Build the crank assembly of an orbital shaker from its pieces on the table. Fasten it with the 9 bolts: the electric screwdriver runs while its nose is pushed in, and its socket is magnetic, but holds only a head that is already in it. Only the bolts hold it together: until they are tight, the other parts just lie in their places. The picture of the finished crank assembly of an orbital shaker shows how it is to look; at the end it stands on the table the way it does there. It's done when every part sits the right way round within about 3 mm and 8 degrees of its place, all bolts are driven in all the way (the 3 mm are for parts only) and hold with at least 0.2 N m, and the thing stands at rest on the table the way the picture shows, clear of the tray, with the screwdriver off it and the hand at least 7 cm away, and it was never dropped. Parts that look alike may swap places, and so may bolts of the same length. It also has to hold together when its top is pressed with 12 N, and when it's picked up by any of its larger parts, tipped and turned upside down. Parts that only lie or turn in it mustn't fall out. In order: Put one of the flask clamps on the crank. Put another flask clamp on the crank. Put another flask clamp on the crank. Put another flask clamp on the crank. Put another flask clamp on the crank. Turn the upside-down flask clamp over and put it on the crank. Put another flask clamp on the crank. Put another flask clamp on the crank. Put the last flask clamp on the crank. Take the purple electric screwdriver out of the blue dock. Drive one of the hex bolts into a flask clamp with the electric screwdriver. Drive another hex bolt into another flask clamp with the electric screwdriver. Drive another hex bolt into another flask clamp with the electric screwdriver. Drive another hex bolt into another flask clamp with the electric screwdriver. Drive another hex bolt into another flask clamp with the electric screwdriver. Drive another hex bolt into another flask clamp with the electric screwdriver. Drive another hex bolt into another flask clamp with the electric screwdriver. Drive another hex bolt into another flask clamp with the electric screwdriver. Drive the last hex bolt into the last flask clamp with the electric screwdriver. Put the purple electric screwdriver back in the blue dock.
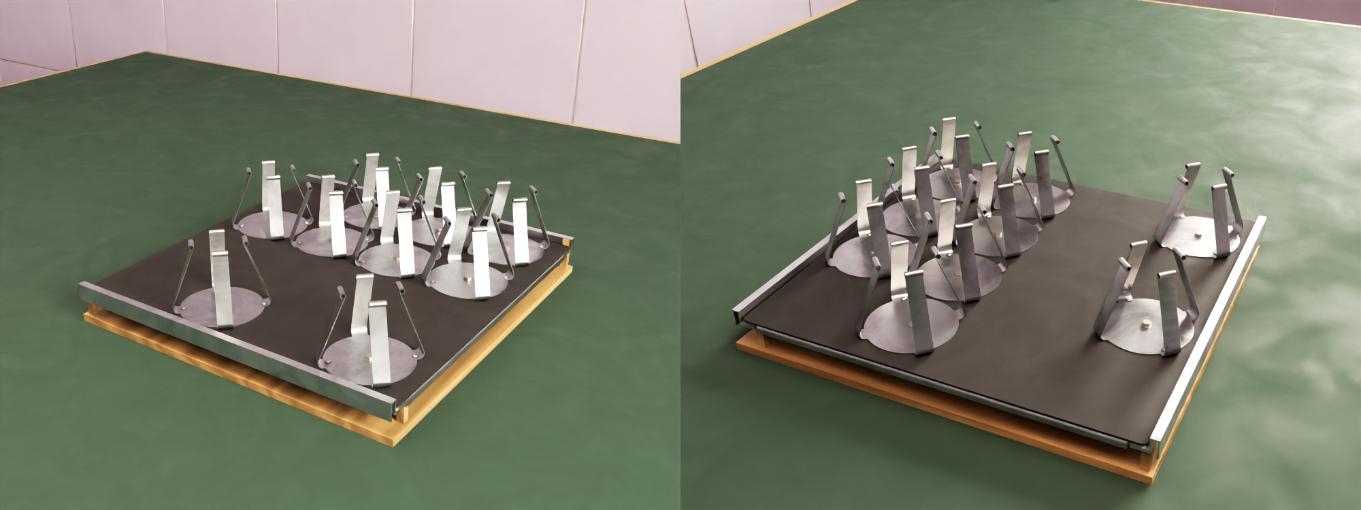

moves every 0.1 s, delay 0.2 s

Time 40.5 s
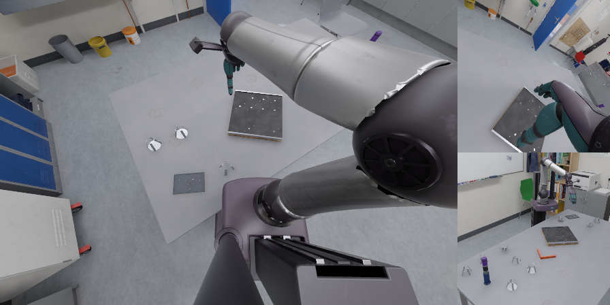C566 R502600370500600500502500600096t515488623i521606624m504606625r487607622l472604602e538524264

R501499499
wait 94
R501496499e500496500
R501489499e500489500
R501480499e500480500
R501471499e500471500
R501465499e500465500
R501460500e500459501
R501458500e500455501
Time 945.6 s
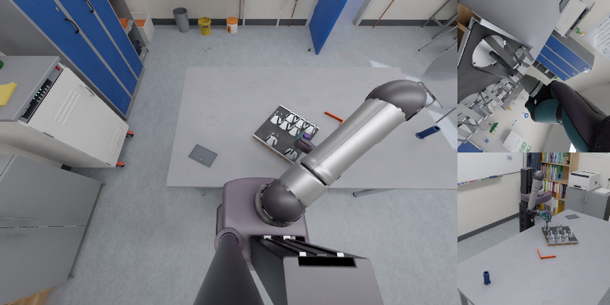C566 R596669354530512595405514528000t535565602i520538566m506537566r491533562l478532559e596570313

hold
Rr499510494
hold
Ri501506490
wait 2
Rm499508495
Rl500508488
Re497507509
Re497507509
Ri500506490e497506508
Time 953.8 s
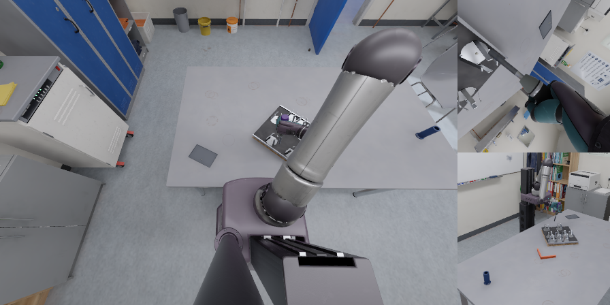C566 R562653367496523597405531489000t535565602i520539566m506537566r491533562l478532559e565545313

R437512504495481490500
R436514500495481490500
R436514498496481490500
R436513497496480489500
R437513494497480489500
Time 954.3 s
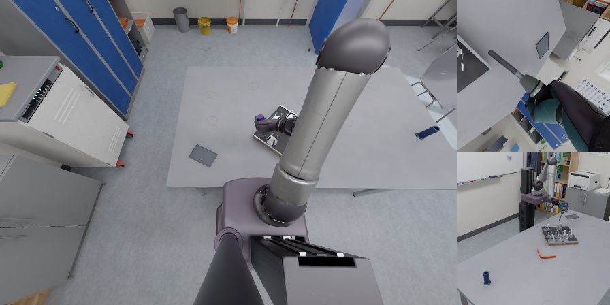C566 R535659370474532591417542462000t535565602i520539566m505537566r491533562l478532559e553543316

R438513491498480489500
R439513487499481489500l501508489
R439514484499481489500
R441515480500481489500
R442516477500481489500
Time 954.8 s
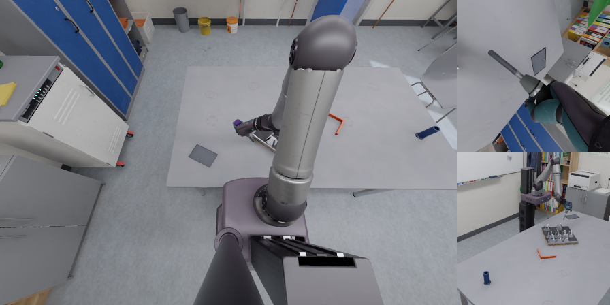C566 R509665367456540581438552441000t535565602i520539566m505537566r491533562l478532559e540543318

R444517475501481489500
R445517474502481489500m500508495
R446517472503480489500l500508489
R447517470503480489500
R448516468504480489500
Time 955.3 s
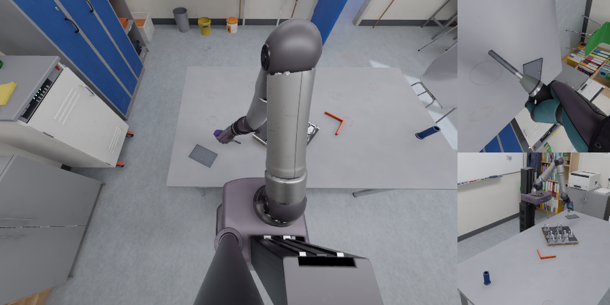C566 R485672358443546568464560429000t535565602i520539566m505537566r491533562l478532559e527544319

R449516466504481489500
R450517463505481490500
R451519459506480490500
R453520456506480490500
R454519454507479490500
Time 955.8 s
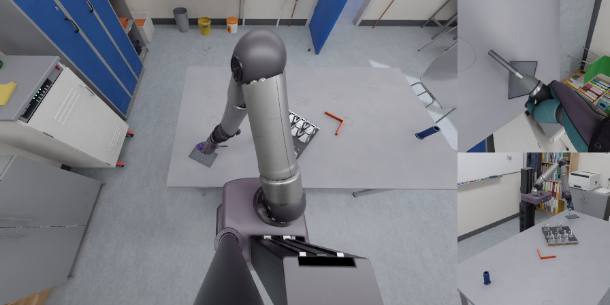C566 R463680345433551554494568427000t535565602i520539566m505537566r491533562l478532559e514547318

R457518452508479491500
R460517452509479491500
R464517449509479492500r499509494
R466517448509479492500
R470519449509480493500
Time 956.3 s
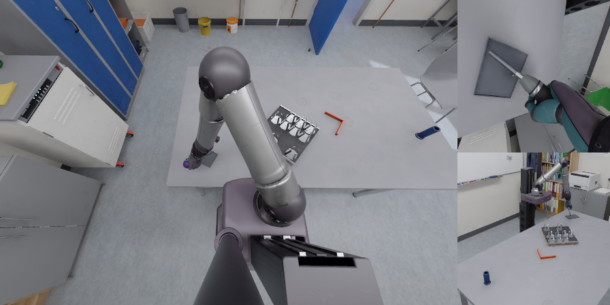C566 R444688327426555539524575438000t535565602i520539566m505537566r491533562l478532559e498552314

R474520452509481494500
R482521463508485496500
R489521474506490497500
R497518487503494498500m500509495
R500514495
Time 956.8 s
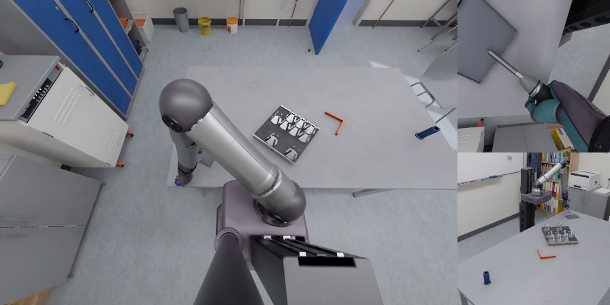C566 R432696308422557526544579456000t535565602i520539566m505537566r491533562l478532559e480557300

R503508499
hold
hold
hold
R501499499501500499500
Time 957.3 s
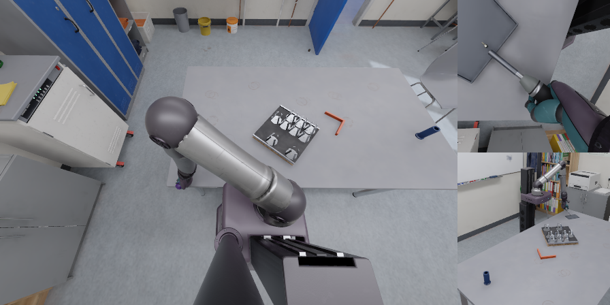C566 R432701306422558524546579459000t535565602i520539566m506537566r491533562l478532559e473562294

hold
R501499499
hold
hold
hold
hold
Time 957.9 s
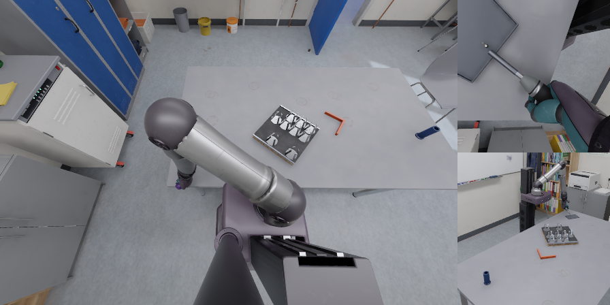C566 R431701307422558524546579460000t535565602i520539566m506537566r491533562l477532559e473562293

hold
hold
hold
Rr499510495l499507489
hold
hold
hold
hold
Rl500508489
hold
hold
Rr498509494l501508488
hold
hold
hold
Rl499510488
hold
hold
hold
hold
Rr499510495l500510489
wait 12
Rm499509496
hold
hold
Rr499509494
Rl499509489
hold
R502500500500501500500
R502500502500503500500
R502501504500504501500m500508495
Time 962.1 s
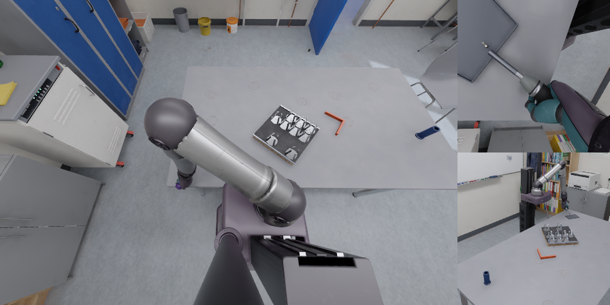C566 R431701307422558524546579460000t535565602i520539566m505537567r491533562l478532559e473562293

R503502505500504501500
R503502506501503501500
R504502505
R504502506
R506501507500501500500
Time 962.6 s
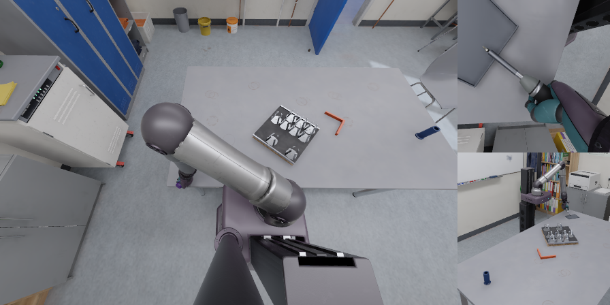C566 R432701309422557528543580458000t535565602i520538566m505537566r491533562l478532559e471563292

R507501510l500510489
R509500514
R510500517
R510499518
R511499519
